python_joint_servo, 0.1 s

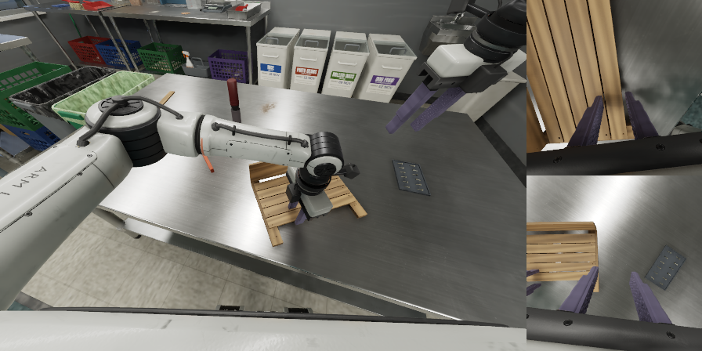R joints 113 58 -96 94 98 -92 26, 515 -329 256, 20 4 -98, 17 -98 0, 56. L joints 86 -4 -99 87 82 -82 22, 389 -87 36, 8 3 -100, -94 -34 -9, 39. Torso joints 303. Base. Head 2 51. Camera 146 2 507, 63 2 -78, 3 -100 0
right.servo_j([1.978, 1.018, -1.676, 1.635, 1.711, -1.611, 0.446])
right.gripper.move(0.056)
left.servo_j([1.505, -0.064, -1.736, 1.527, 1.428, -1.438, 0.389])
left.gripper.move(0.039)
torso.move(0.303)
base.move(0.000, 0.000, 0.000)
head.move(0.028, 0.887)

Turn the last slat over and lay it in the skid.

left.servo_j([1.548, -0.049, -1.688, 1.577, 1.450, -1.471, 0.412])
left.gripper.move(0.056)
head.move(0.026, 0.887)
